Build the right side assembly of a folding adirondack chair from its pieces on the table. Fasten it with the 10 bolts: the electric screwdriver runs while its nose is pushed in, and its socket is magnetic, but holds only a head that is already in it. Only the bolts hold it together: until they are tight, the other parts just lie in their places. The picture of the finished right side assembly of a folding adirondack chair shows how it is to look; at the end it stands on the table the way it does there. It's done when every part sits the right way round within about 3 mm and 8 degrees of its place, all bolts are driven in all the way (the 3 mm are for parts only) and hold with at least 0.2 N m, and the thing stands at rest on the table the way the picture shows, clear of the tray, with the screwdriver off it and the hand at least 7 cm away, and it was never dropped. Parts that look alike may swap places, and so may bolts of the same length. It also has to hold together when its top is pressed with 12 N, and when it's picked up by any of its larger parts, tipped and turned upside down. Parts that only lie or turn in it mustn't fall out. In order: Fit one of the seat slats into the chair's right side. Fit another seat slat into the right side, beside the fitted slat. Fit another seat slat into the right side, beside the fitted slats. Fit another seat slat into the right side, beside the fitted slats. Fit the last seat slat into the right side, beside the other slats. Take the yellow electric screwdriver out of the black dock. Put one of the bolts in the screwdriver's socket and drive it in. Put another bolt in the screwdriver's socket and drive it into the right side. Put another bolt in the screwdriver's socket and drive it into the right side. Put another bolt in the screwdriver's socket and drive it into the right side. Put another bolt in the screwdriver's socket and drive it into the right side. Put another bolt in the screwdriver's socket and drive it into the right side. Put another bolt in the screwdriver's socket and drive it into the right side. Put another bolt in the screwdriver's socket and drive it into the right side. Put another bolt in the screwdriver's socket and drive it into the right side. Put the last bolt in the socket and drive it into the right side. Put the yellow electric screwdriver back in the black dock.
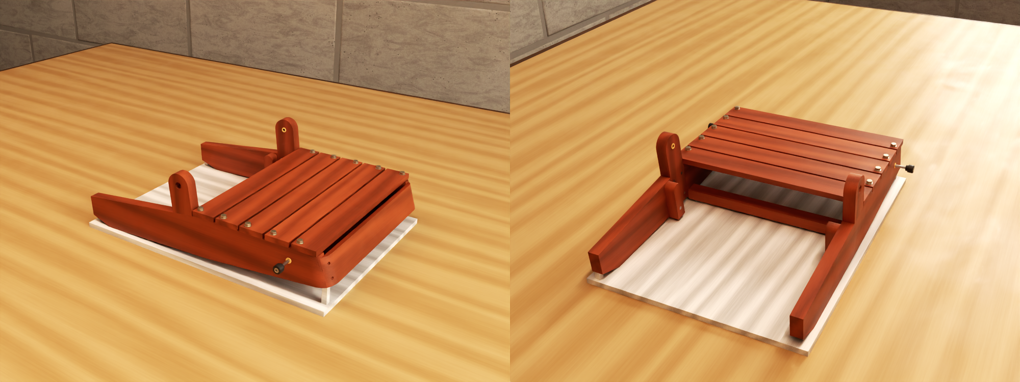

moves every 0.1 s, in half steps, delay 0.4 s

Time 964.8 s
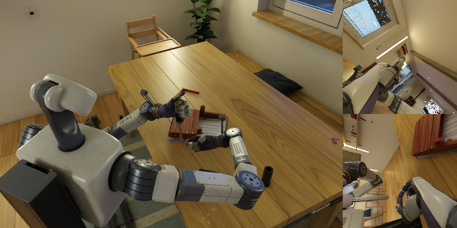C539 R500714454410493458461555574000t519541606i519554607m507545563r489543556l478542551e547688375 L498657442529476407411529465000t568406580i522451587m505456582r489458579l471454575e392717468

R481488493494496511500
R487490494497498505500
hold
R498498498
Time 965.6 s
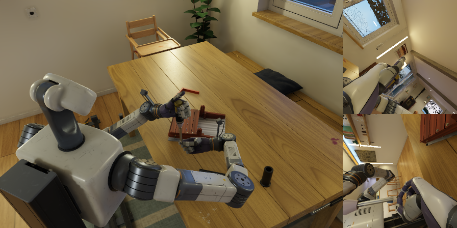C539 R495711453420465452441553561000t519541606i519554607m507545563r489543556l478542551e542696381 L498657442529476407411529465000t568406580i522451587m505456582r489458579l471454575e392717468

hold
hold
hold
hold
hold
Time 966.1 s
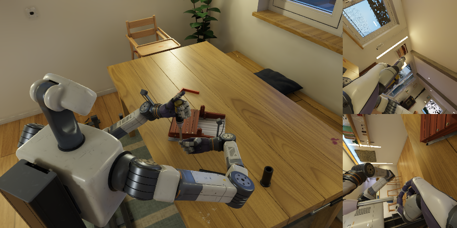C539 R495711453420465452441553561000t519541606i519554607m507545563r489543556l478542551e542696381 L498657442529476407411529465000t568406580i522451587m505456582r489458579l471454575e392717468

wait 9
R500496500
R502492500500498502500
R502490502
R500490502
R498492500
R500494500
R500494498
R500494498
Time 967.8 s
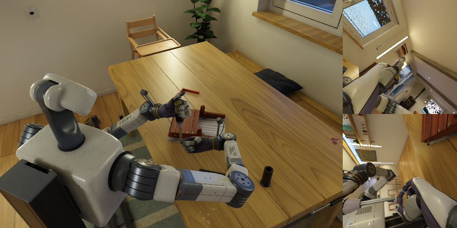C539 R495710453420464451440552560000t519541606i519554607m507545563r489543556l478542551e542696381 L498657442529476407411529465000t568406580i522451587m505456582r489458579l471454575e392717468

hold
hold
hold
hold
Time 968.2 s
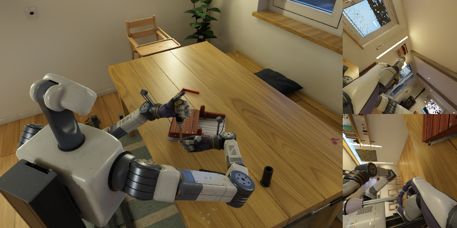C539 R495709453420464451440552560000t519542606i519554607m507545563r489543556l478542551e542695381 L498657442529476407411529465000t568406580i522451587m505456582r489458579l471454575e392717468

hold
R500498500
hold
R500498500511500504500
R500500500522500508500e484528503
R498500502528500511500
R498500502531502513500
R498498502531502513500
R498500500531500513500
